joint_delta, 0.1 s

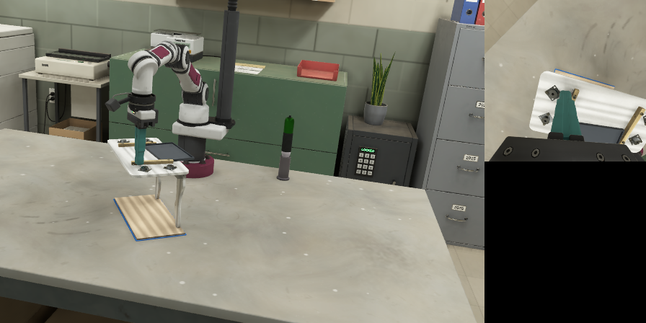R joints -1 53 41 -33 104 -169, 539 6 211, -1 -1 -100, -68 -73 1, 0. Camera 1778 473 669, -94 -15 -32, -19 98 9

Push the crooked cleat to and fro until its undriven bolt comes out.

R500501506505489505501
